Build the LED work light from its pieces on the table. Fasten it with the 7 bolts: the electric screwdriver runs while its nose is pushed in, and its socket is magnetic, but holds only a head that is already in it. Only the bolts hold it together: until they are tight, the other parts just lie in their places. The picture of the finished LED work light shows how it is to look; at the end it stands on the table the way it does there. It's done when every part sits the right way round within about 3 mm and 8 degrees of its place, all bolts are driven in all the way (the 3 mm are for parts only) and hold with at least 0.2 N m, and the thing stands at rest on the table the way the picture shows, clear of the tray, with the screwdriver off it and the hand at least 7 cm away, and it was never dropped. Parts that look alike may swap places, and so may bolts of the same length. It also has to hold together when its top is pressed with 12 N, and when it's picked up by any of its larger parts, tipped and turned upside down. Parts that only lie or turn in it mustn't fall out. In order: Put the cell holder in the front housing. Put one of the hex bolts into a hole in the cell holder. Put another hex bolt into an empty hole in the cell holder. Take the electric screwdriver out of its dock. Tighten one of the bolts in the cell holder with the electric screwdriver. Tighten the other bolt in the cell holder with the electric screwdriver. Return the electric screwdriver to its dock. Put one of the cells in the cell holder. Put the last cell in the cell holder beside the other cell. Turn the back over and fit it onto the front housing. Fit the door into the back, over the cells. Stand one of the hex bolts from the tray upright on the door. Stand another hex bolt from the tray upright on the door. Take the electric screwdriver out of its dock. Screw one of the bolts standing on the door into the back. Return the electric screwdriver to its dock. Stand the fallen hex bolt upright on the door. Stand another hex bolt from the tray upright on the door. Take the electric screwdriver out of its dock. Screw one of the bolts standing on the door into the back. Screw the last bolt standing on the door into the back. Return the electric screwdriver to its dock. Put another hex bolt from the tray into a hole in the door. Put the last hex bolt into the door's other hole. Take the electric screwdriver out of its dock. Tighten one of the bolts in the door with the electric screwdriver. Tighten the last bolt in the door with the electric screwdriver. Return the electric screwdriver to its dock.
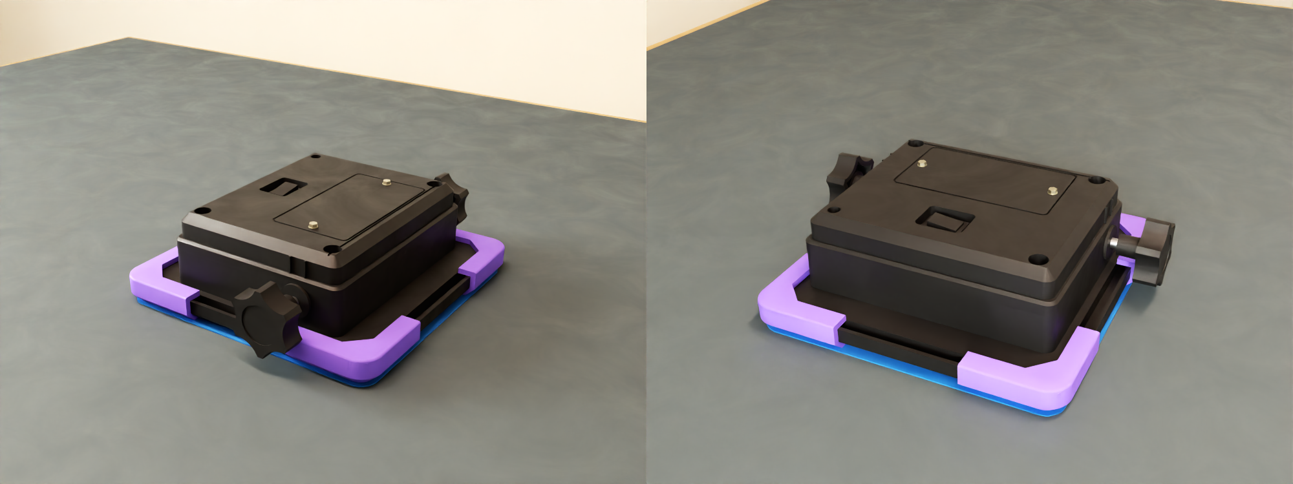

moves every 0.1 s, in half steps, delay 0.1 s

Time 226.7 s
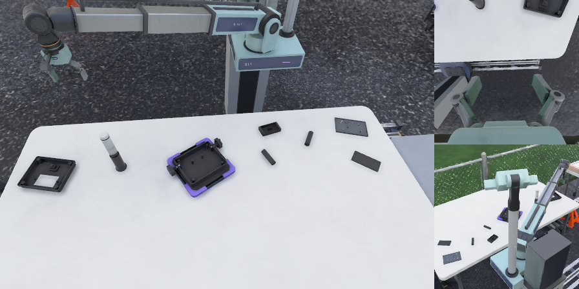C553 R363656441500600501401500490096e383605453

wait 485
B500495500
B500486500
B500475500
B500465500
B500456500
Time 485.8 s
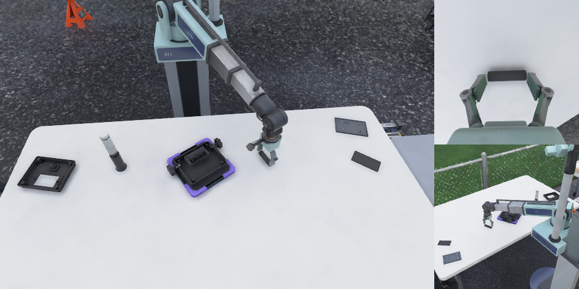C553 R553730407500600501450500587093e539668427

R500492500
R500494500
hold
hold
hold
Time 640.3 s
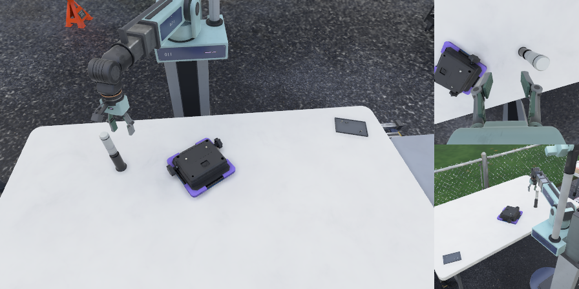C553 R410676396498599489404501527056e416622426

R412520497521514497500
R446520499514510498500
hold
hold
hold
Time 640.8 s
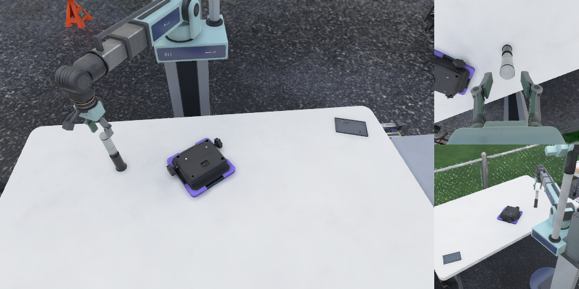C553 R396678396500600500406500535056e405624420

hold
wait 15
R500504500
R500522500
R500540500
R500554500
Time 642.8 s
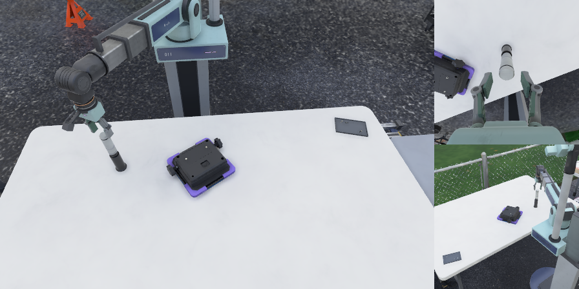C553 R396680396500600500406500535056e405626420

R500558500498500501500
R500554500
R500544500
R500528500
R500514500
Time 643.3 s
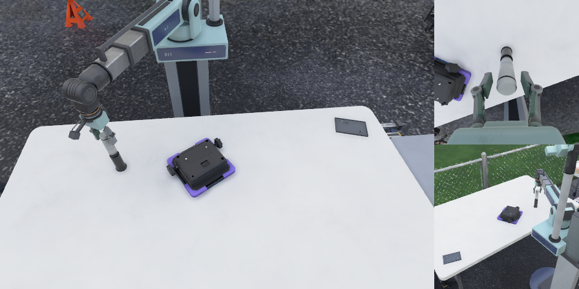C553 R396691396499600500406499535056e405635420

hold
hold
R500500500500500500460
R500500500500500500460
R500500500500500500460
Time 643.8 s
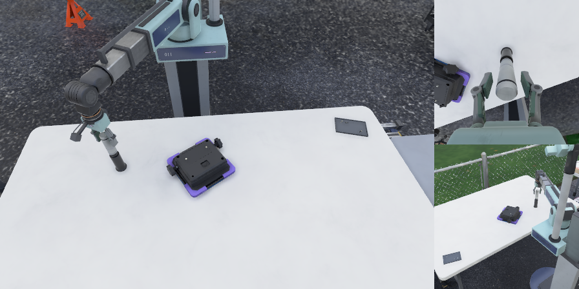C553 R396692396499600500406499535051e405635420

R500500500500500500460
R500502500500500500490
R500502500500500500490
R500502500500500500490
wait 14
R500494500
R500474500
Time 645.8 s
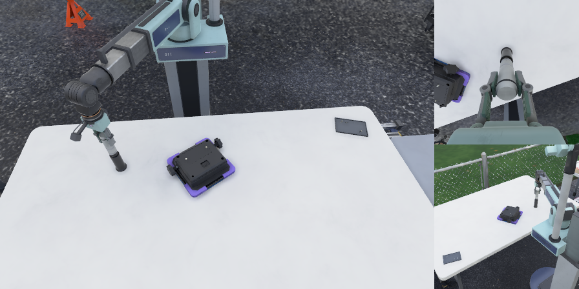C553 R396692396499600500406500535033e405635420

R500444500
R500408500
R500384500
R499370498
R506370499500498500500
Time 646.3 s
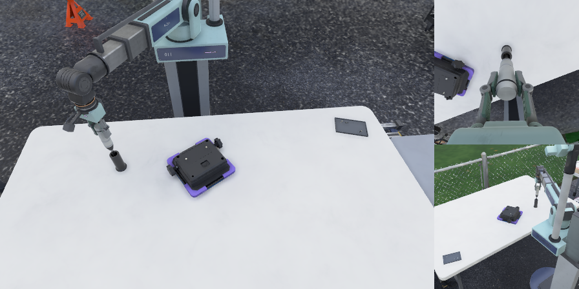C553 R396672396499600500406499535033e405620420

R528380498496494500500
R556402497494490501500
R590432499492484502500
R615458499493480503500
R631478500495476503500
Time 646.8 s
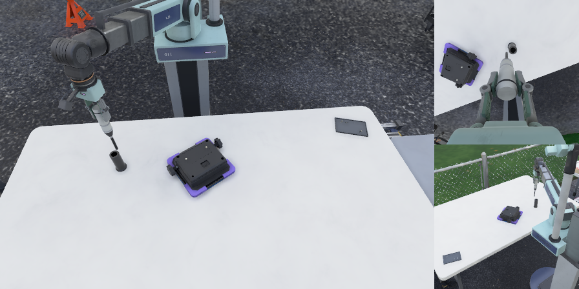C553 R411655395498600495403499526033e416605422

R637488499496474502500
R637496499497474499500
R637500499499474498500
R637506499499472498500
R637510499502472499500
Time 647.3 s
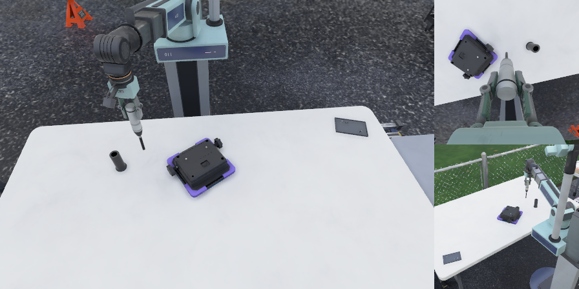C553 R436655395499600494400499510033e440604423

R636518497502472499500
R632524499504474498500
R622532500506476499500
R604536499506480499500
R575540500509486500500
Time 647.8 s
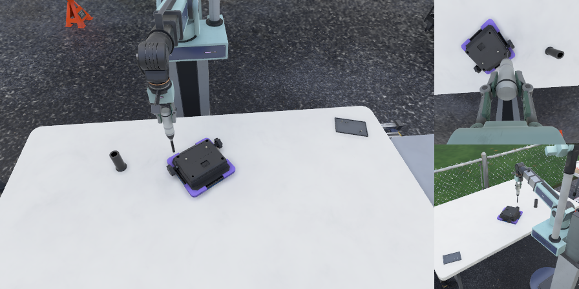C553 R465661394499600497401499490033e462609421

R547538500506492499500
R522524500504496500500
hold
hold
hold
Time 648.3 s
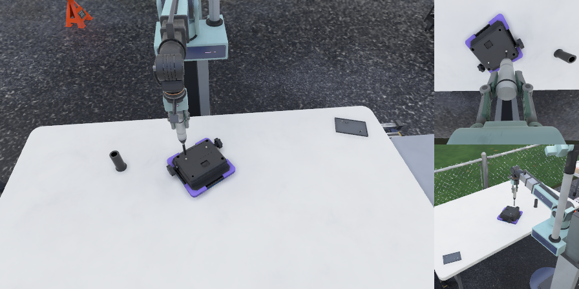C553 R469666394499600500401499487033e467613419

R500498500
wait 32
R500504500
R500522500502502499500
R499540498
R499542498502504499500
R500530500
hold
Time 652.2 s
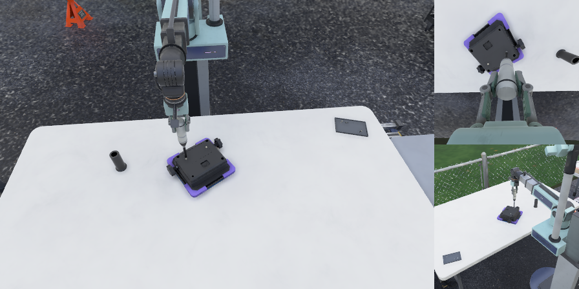C553 R469672394500600501401500489033e466618419

hold
R500498500
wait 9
R500500500
R500504500
R500506500
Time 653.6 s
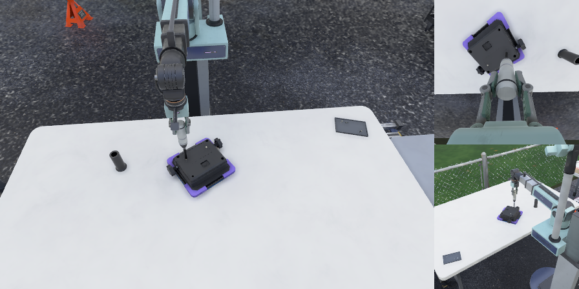C553 R469673394500600501401500489033e466619419

hold
hold
hold
hold
hold
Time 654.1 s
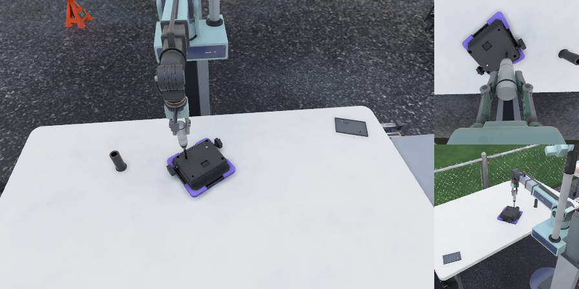C553 R469674394500600501401500489033e466620419

hold
hold
hold
hold
hold
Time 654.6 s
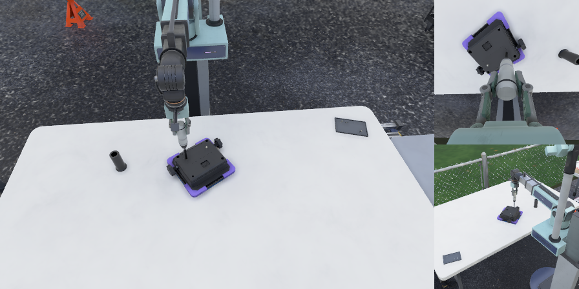C553 R469674394500600501401500489033e466620419

hold
hold
R500500500500478500500
R500498500500448500500
R502498499498420501500
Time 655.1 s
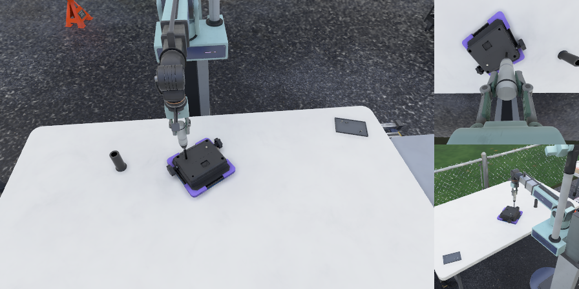C553 R469674394500600501402500479033e466620418

R502498499498408501500
R502498499498404501500
R502496499498404501500
R503482501498426501500
R503464501498456501500
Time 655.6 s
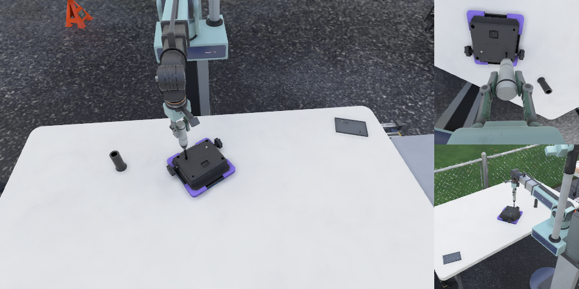C553 R469673394500600500435500424033e467619419

R521450503498478501500
R550446503496486500500
R584458504493484499500
R605474506495480498500
R617490508497478499500
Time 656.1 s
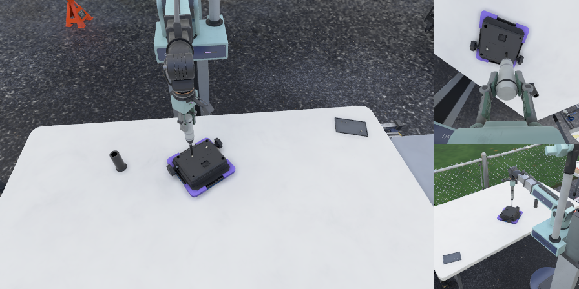C553 R483664395500600497449497414033e476612421

R622502509499478498500
R614512508500480500500
R601520507502482499500
R578526505504486500500
R553528504504490500500
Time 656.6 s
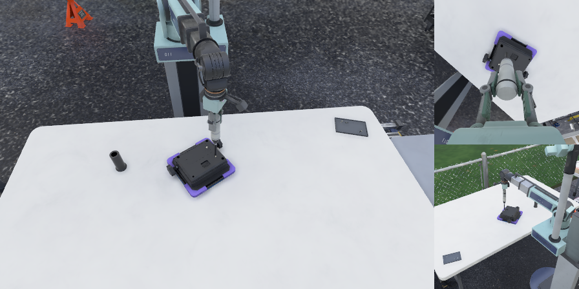C553 R503667396500600497460498408033e495614421

R528524502
R512514503
hold
hold
hold
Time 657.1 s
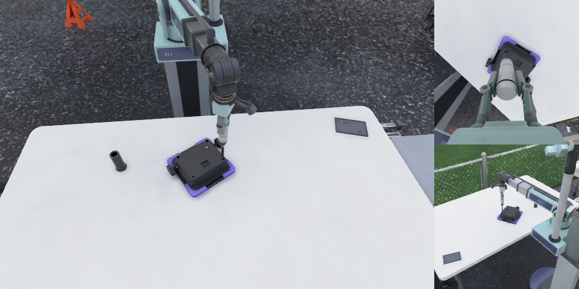C553 R506671396500600499462499408033e498617420

hold
hold
hold
hold
hold
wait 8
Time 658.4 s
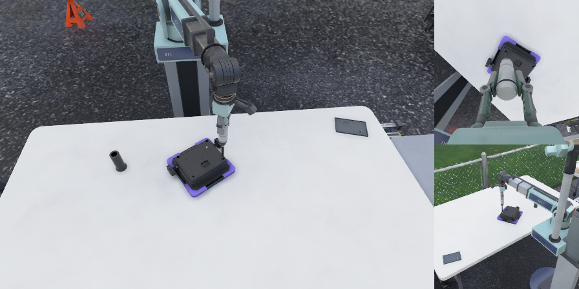C553 R506671396500600499462499408033e498617420

hold
hold
hold
hold
hold
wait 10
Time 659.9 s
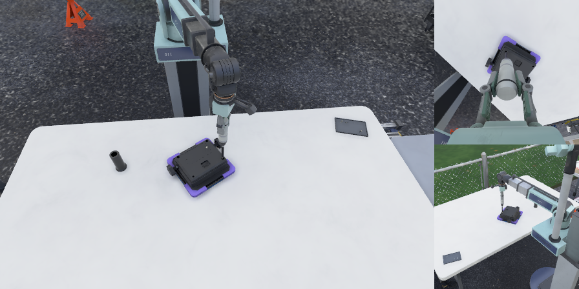C553 R506671396500600499462499408033e498617420

hold
R500498500
R500506500
R501520502
R501530502
R501526502
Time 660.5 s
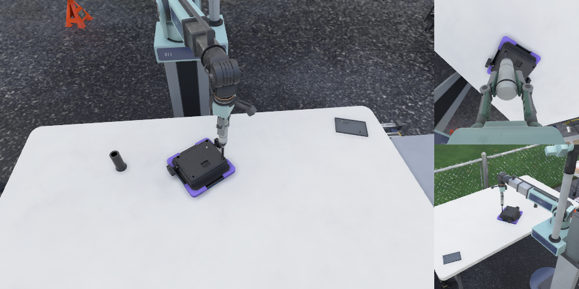C553 R506673396500600499462499408033e498619420

hold
hold
hold
hold
hold
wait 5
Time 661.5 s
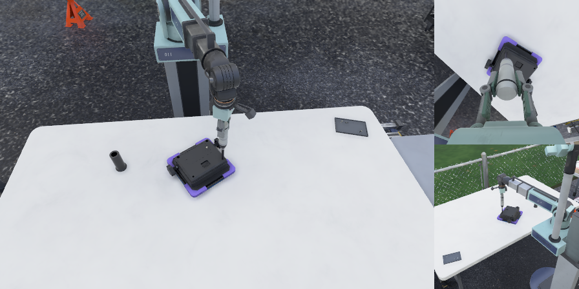C553 R507675396500600499462499408033e498621420

hold
R500500500
R500508500
R501518497503500501500
R501522497
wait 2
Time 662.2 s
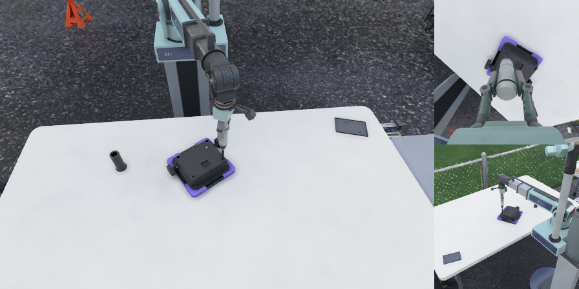C553 R507678396499600500462500408033e499624419

hold
hold
hold
hold
hold
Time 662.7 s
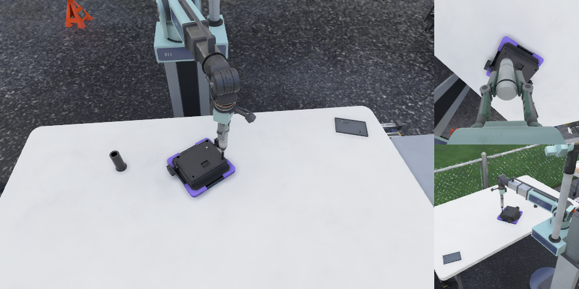C553 R507679396499600500462500408033e499624419

hold
hold
hold
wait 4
R499500503
R500504504498500501500
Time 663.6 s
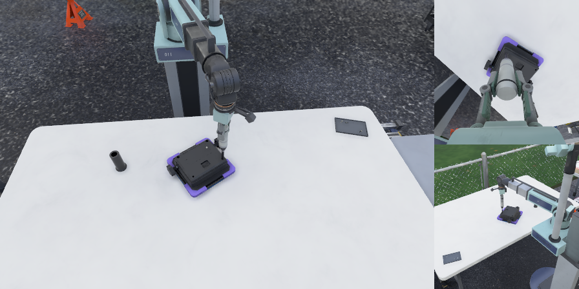C553 R507678396499600500462500408033e499624420

R498508505
hold
hold
hold
hold
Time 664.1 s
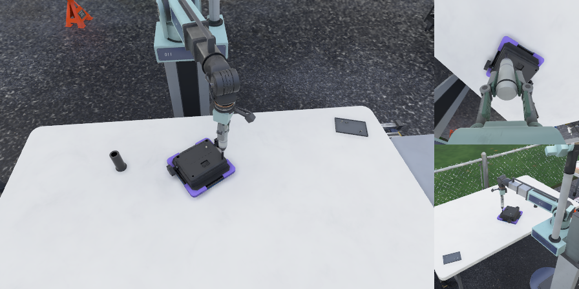C553 R506680396499600499462499408033e498625421

hold
hold
hold
hold
hold
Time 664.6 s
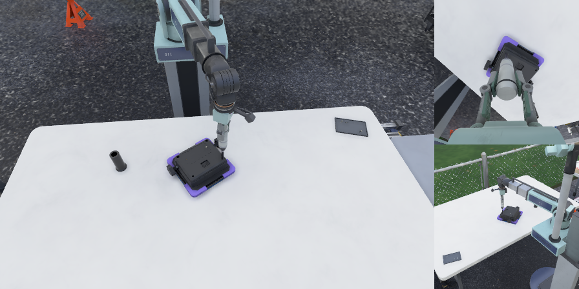C553 R506680396499600499462499408033e498625421

hold
hold
hold
hold
hold
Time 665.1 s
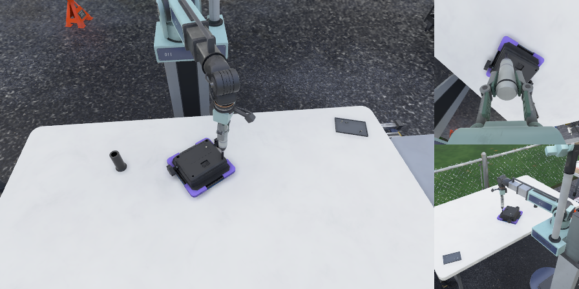C553 R506680396499600499462499408033e498625421

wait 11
R500500500
R500504500
R500506500
R500508500
R500508500
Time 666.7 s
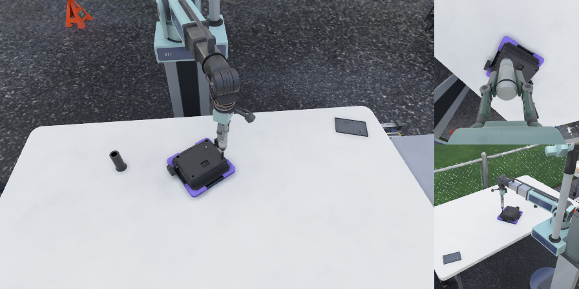C553 R506680396499600499462499408033e498625421

R500508500
hold
hold
hold
R500506500
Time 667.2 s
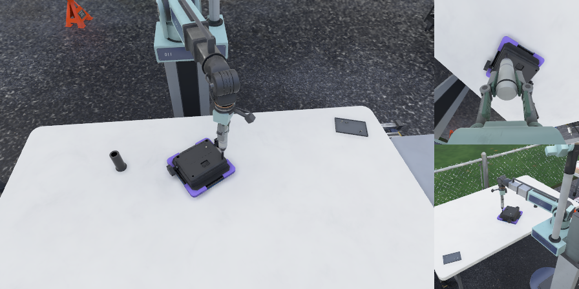C553 R507680397499600499462499408033e498625421

hold
hold
hold
R500506500
hold
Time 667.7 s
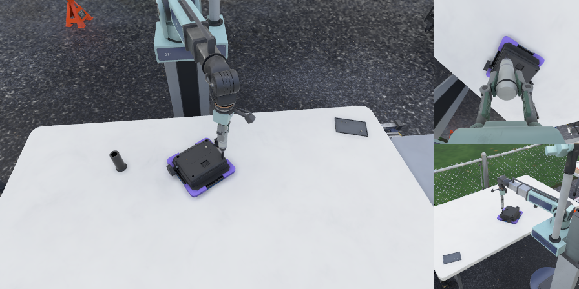C553 R507680397499600499462499408033e498626421

hold
R499506498
hold
R500506500
R500506500
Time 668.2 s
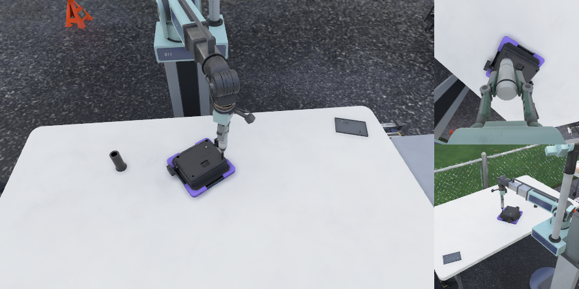C553 R506681396499600499462499408033e498626420

hold
R500506500
hold
hold
R500506500
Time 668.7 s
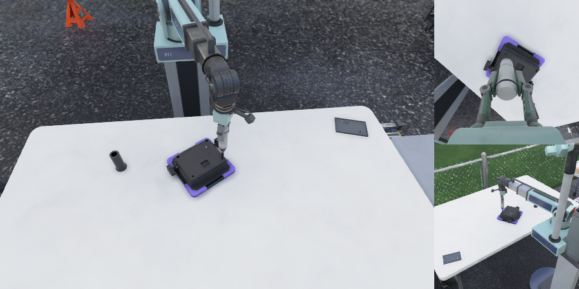C553 R507681397499600499462499408033e498626421

hold
hold
R500506500
hold
hold
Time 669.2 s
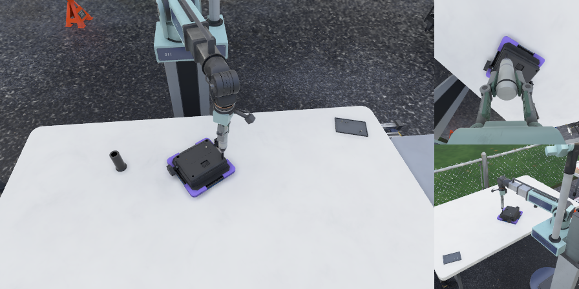C553 R507681397499600499462499408033e498626421

R500506500
hold
hold
hold
hold
